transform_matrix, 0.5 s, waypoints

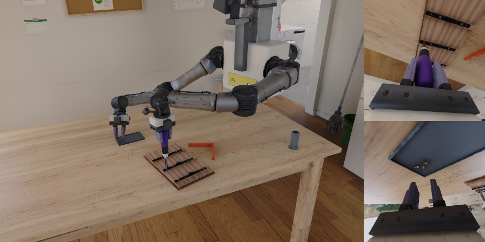R 695 -306 54, 32 39 -86, -77 64 0, 28. L 653 88 186, 0 -1 -100, -100 -2 0, 34. Base. Camera 1193 999 763, -52 -74 -43, -81 59 -4
right matrix: -0.556 -0.767 0.321 0.695 -0.661 0.642 0.388 -0.306 -0.504 0.004 -0.864 0.054; gripper: 0.028
left matrix: 0.021 -1.000 -0.003 0.653 -1.000 -0.021 -0.006 0.088 0.006 0.003 -1.000 0.186; gripper: 0.034
base: 0.000 0.000 0.000

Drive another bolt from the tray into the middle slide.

right matrix: -0.556 -0.767 0.320 0.694 -0.662 0.641 0.388 -0.306 -0.504 0.004 -0.864 0.054
left matrix: 0.022 -1.000 0.004 0.653 -1.000 -0.022 -0.006 0.088 0.006 -0.004 -1.000 0.181; gripper: 0.001
